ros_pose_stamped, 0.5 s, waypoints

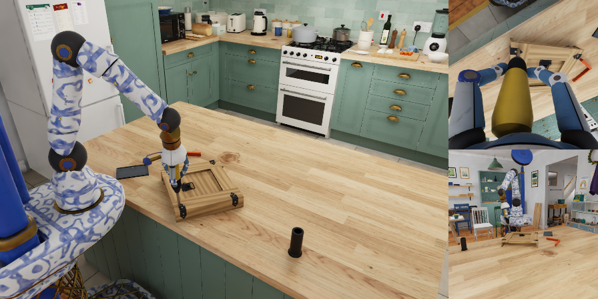R 311 -217 209, 19 15 -97, 80 55 24, 27, tips 0 -37 146, 14 5 145, -13 5 146. Base. Camera -382 -933 868, 70 51 -49, 59 -81 0
pose: {position: {x: 0.3111, y: -0.2167, z: 0.2088}, orientation: {x: 0.459, y: 0.880, z: 0.109, w: 0.049}}
gripper: {position: 0.0274}
thumb: {thumb_x: 0.0000, thumb_y: -0.0366, thumb_z: 0.1460}
index: {index_x: 0.0138, index_y: 0.0053, index_z: 0.1454}
middle: {middle_x: -0.0128, middle_y: 0.0050, middle_z: 0.1461}
base: {forward: 0.0000, left: 0.0000, turn_left: 0.000}

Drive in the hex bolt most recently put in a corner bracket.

pose: {position: {x: 0.3160, y: -0.2132, z: 0.2108}, orientation: {x: 0.460, y: 0.882, z: 0.094, w: 0.045}}
gripper: {position: 0.0125}
thumb: {thumb_x: 0.0000, thumb_y: 0.0012, thumb_z: 0.1276}
index: {index_x: -0.0058, index_y: -0.0182, index_z: 0.1272}
middle: {middle_x: 0.0113, middle_y: -0.0190, middle_z: 0.1231}
base: {forward: 0.0000, left: 0.0005, turn_left: 0.000}
